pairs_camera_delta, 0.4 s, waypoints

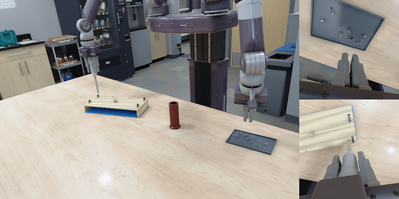R -295 -156 1185, 10 92 38, -92 -5 39, 35. L 354 63 809, 20 78 60, -87 -14 47, 7. Base. Camera 487, -10 -92 -39

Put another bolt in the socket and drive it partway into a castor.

R: position x=+0 y=-1 z=-1 grip=-35 | L: position x=+25 y=+25 z=-6 rotation rx=-1.4 ry=-1.8 rz=-2.5 grip=+1 | base forward=+0 left=+0 turn_left=+0.0
